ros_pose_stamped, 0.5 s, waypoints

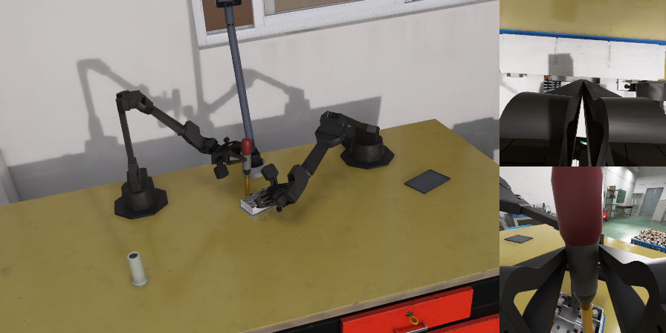R 229 -64 197, 75 66 -4, 66 -75 10, 31. L 252 -29 40, -83 -33 -45, 37 -93 0, 0. Camera 1875 -343 1095, -86 15 -49, 23 97 -10
right_pose: {position: {x: 0.2291, y: -0.0638, z: 0.1973}, orientation: {x: -0.664, y: -0.285, z: -0.659, w: 0.211}}
right_gripper: {position: 0.0311}
left_pose: {position: {x: 0.2523, y: -0.0290, z: 0.0397}, orientation: {x: 0.838, y: 0.157, z: -0.513, w: 0.099}}
left_gripper: {position: 0.0000}

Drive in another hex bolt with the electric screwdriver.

right_pose: {position: {x: 0.2291, y: -0.0629, z: 0.1936}, orientation: {x: -0.663, y: -0.286, z: -0.659, w: 0.210}}
right_gripper: {position: 0.0208}
left_pose: {position: {x: 0.2524, y: -0.0288, z: 0.0397}, orientation: {x: 0.838, y: 0.157, z: -0.513, w: 0.099}}
